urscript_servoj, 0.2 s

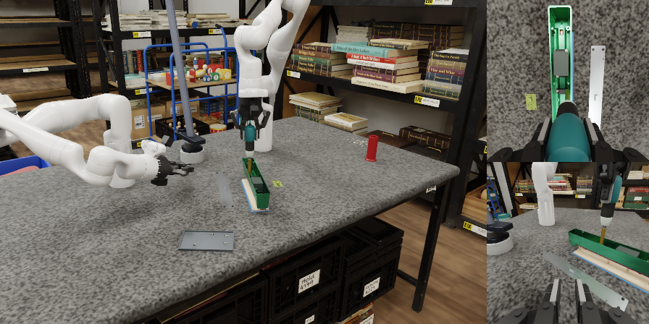R joints -66 86 -72 113 13 55 100, 348 -217 132, -25 91 -32, 96 26 0, 17. L joints 15 33 -48 90 26 68 -39, 389 8 217, 0 0 -100, -47 -88 0, 37. Camera 1412 -773 628, -75 55 -37, 59 81 1
servoj([-1.1597, 1.4972, -1.2549, 1.9781, 0.2350, 0.9633, 1.7424]) # right
rq_move(204) # right
servoj([0.2548, 0.5808, -0.8311, 1.5740, 0.4542, 1.1905, -0.6831]) # left
rq_move(146) # left

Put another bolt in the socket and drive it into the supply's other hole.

servoj([0.2498, 0.5837, -0.8306, 1.5861, 0.4561, 1.1739, -0.6838]) # left
rq_move(174) # left
